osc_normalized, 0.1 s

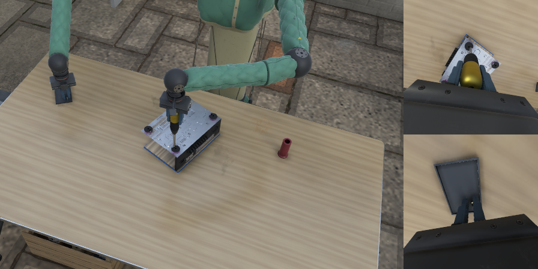R 732 -622 17, 0 0 -100, -63 78 0, 12. L 913 4 292, 0 0 -100, 1 -100 0, 37. Base. Camera 1972 364 1554, -62 -15 -77, -31 95 7

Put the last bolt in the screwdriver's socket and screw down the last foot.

[0.000, 0.000, 0.000, 0.000, 0.000, 0.000, 0.78, 0.000, 0.000, 0.000, 0.000, 0.000, 0.000, 0.97, 0.000, 0.000, 0.000]
